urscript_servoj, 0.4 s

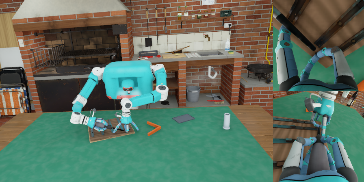R joints 51 29 -29 58 112 -81 37, 543 -104 831, -14 91 -38, 88 -6 -47, 22, tips 0 -17 123, 16 0 123, 0 19 122, -18 0 123. L joints 74 21 -66 71 -108 83 -96, 522 38 775, 4 -9 -100, -93 -38 0, 0, tips 0 5 111, 87 0 116, 0 -6 111, -87 0 116. Torso joints 366. Base. Camera 1813 335 1543, -93 -14 -33, -13 99 -7
servoj([0.8895, 0.5023, -0.5122, 1.0122, 1.9521, -1.4071, 0.6453]) # right
rq_move(210) # right
set_thumb([0.000, -0.017, 0.123]) # right
set_index([0.016, 0.000, 0.123]) # right
set_middle([0.000, 0.019, 0.122]) # right
set_ring([-0.018, 0.000, 0.123]) # right
servoj([1.2854, 0.3705, -1.1468, 1.2436, -1.8832, 1.4509, -1.6795]) # left
rq_move(255) # left
set_thumb([0.000, 0.005, 0.111]) # left
set_index([0.087, 0.000, 0.116]) # left
set_middle([0.000, -0.006, 0.111]) # left
set_ring([-0.087, 0.000, 0.116]) # left
set_torso([0.366])
set_base([0.000, 0.000, 0.0000])

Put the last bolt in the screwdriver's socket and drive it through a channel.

rq_move(241) # right
set_thumb([0.001, 0.005, 0.110]) # right
set_index([-0.014, -0.002, 0.102]) # right
set_middle([0.005, -0.010, 0.103]) # right
set_ring([0.009, -0.001, 0.107]) # right
servoj([1.2815, 0.3722, -1.1491, 1.2449, -1.8857, 1.4463, -1.6800]) # left
set_thumb([0.000, 0.004, 0.109]) # left
set_index([0.086, 0.000, 0.116]) # left
set_middle([0.000, -0.003, 0.109]) # left
set_ring([-0.086, 0.000, 0.116]) # left
